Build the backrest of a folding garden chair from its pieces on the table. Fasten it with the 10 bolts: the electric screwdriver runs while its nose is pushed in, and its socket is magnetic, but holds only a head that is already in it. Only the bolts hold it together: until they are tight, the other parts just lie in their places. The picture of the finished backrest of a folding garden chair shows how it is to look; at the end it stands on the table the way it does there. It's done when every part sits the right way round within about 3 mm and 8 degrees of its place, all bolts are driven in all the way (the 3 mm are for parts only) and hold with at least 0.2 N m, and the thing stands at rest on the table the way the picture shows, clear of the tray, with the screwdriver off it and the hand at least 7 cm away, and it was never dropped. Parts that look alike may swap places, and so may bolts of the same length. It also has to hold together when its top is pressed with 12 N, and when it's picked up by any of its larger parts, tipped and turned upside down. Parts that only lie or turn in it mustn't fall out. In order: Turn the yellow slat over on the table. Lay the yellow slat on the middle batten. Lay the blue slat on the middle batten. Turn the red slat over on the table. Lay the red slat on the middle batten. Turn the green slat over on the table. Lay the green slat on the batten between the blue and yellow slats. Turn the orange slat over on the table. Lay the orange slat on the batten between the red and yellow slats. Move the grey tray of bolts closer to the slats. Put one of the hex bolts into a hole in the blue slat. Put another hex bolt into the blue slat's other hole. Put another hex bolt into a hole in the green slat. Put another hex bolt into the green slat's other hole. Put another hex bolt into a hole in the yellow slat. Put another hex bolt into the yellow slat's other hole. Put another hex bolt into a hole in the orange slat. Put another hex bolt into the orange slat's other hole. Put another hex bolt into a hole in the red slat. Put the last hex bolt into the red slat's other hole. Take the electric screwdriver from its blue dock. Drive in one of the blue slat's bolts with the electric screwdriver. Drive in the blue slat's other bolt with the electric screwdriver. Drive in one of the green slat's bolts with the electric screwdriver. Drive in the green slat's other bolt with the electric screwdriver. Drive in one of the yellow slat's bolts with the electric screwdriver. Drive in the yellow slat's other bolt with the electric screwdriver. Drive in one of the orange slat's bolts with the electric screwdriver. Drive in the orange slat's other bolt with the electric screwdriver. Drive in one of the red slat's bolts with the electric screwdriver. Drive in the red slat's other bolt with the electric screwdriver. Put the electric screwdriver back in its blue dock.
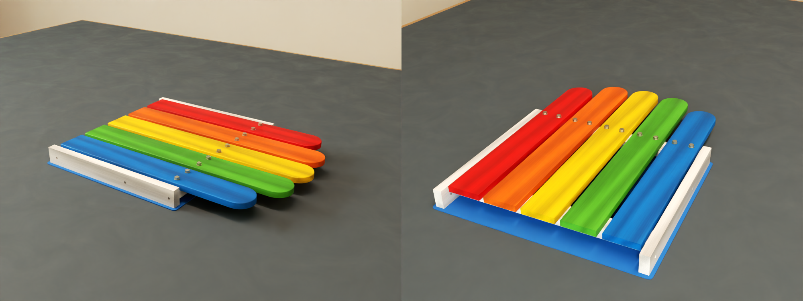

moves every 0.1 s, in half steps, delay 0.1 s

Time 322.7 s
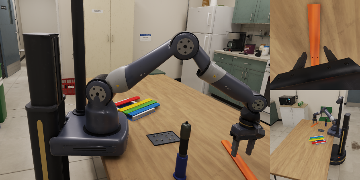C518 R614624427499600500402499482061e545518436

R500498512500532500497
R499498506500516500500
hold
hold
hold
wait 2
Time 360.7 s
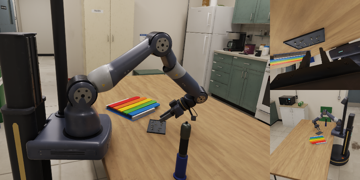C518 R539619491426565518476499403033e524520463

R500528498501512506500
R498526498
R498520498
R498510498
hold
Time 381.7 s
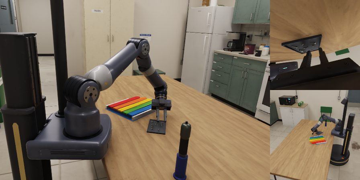C518 R542627500499562421600500498028e505529502

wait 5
R498500498500500500492
R498504498
R498506500500498500487
R498508500
R498508500500498500500
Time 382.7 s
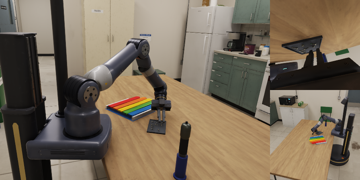C518 R542628500499562421600500499012e505530502

R498508498
R498508498
R498508498
R500508500
R500508500
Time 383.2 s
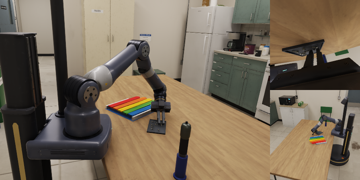C518 R542630500500561421600500499012e505531503

R498508498
R498498498
hold
hold
hold
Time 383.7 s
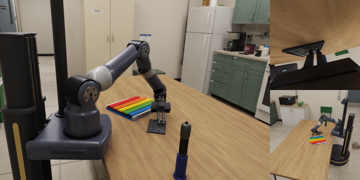C518 R542631500500561421600500499012e505532503

hold
hold
R500500498500500500487
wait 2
R498500498
hold
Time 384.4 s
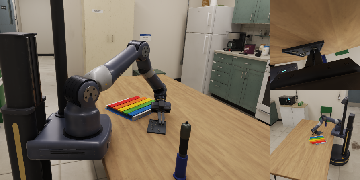C518 R542631500500561421600500499006e505532503

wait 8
R498494500
R498484500
R498470500
R495460503504504499500
R489458517512512498500
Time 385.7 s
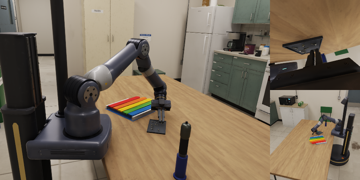C518 R542626500499562421600500499006e504530502

R483462534525524498500
R475474555539538496500
R468482574552548490500
R466488588560556481500
R467490596563562473500
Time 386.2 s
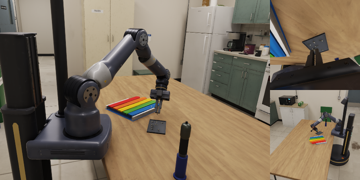C518 R536619515484585449595499467006e502518496

R471490597560562467500
R475488597557562460500
R479486596552562453500
R483484584544558450500
R485486571534550453500
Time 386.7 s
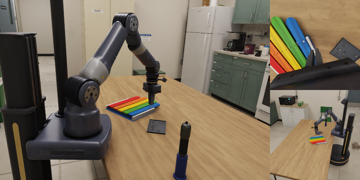C518 R530616541507600503560498420006e489501489

R486490561525542457500
R489502547519534467500
R491514531514524476500
R495522517506514487500
R499528506503506494500
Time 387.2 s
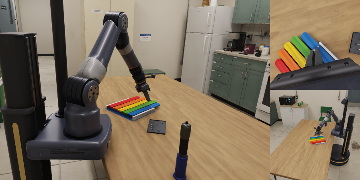C518 R527617554541590513531500405006e478500495

R500522500
R498516498
hold
hold
hold
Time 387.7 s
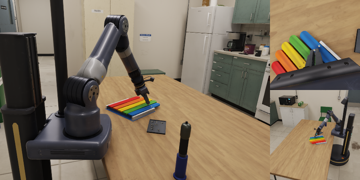C518 R527622555542590513529500404006e479504499

R500500498
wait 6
R498504498
R498510498
R498510498
R498506498
R498504498
